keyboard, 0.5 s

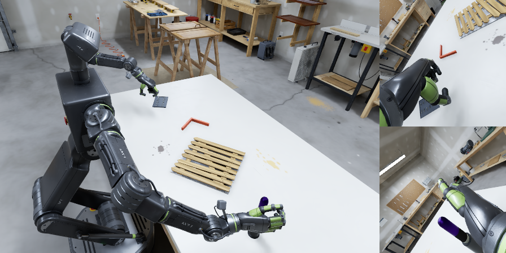R 302 704 539, 65 -1 76, 76 -11 -64, 0, tips 65 95 79, 23 80 105, 5 84 111, -13 78 106, -31 68 91. L -219 769 1351, 0 100 0, -99 0 11, 25, tips 17 -19 106, 17 -75 108, 6 -44 75, -10 -40 66, -21 -39 60. Base. Camera 942, 2 59 81, 100 -4 0

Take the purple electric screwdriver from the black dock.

R> d6 f34 s15 i2 e1 l2 L> d1
